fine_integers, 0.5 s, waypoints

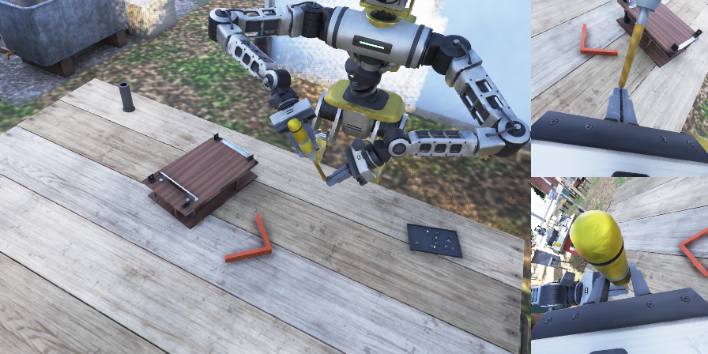R 501 -32 259, 49 71 -51, 51 -71 -49, 34. L 458 37 139, 37 -64 -68, -86 -50 0, 2. Base. Camera 1273 182 921, -66 -28 -70, -44 90 6
50062,-3248,25934,-22170,-3971,-8966,3352,45781,3736,13930,22170,-12766,9785,173,0,0,0

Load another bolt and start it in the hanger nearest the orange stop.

49933,-3113,25760,-22153,-3957,-8914,2366,46165,3002,15016,22078,-12767,9880,0,0,0,1
